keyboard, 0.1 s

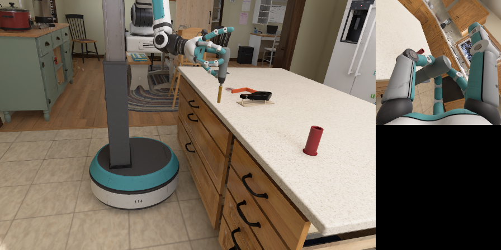R 138 139 931, 89 7 -44, -44 0 -90, 35, tips 0 -26 143, 89 -29 145, 16 20 144, -15 20 144, -89 -29 145. Base. Camera 1184, 3 41 91, 100 -6 0

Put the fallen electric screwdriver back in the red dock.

> d19 s2 q1 x15
